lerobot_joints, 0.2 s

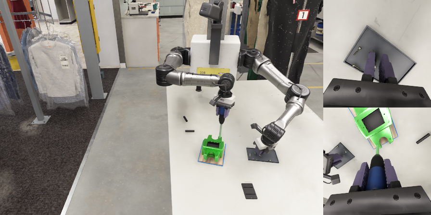R joints 92 8 -88 89 89 -93 106, 504 60 210, 6 -2 -100, -41 -91 -1, 31. L joints 70 40 -82 74 -84 92 60, 556 265 33, -34 -16 -93, -45 89 1, 13. Torso joints 253. Base. Camera 1611 -19 878, -84 -18 -50, -20 98 -3
{"right_j1.pos": 92.4, "right_j2.pos": 7.7, "right_j3.pos": -88.1, "right_j4.pos": 89.3, "right_j5.pos": 88.6, "right_j6.pos": -92.9, "right_j7.pos": 105.7, "right_grip.pos": 33, "left_j1.pos": 70.4, "left_j2.pos": 39.6, "left_j3.pos": -82.5, "left_j4.pos": 73.9, "left_j5.pos": -84.0, "left_j6.pos": 92.0, "left_j7.pos": 60.0, "left_grip.pos": 14, "t1.pos": 253.4, "forward.pos": 0.0, "left.pos": 0.0, "turn_left.pos": 0.0}

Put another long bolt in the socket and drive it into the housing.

{"right_j1.pos": 92.1, "right_j2.pos": 7.7, "right_j3.pos": -88.3, "right_j4.pos": 89.3, "right_j5.pos": 88.6, "right_j6.pos": -92.9, "right_j7.pos": 105.7, "right_grip.pos": 0, "left_j1.pos": 70.4, "left_j2.pos": 39.6, "left_j3.pos": -82.5, "left_j4.pos": 74.0, "left_j5.pos": -84.0, "left_j6.pos": 92.0, "left_j7.pos": 60.1, "left_grip.pos": 14, "t1.pos": 253.2, "forward.pos": 0.0, "left.pos": 0.0, "turn_left.pos": 0.0}
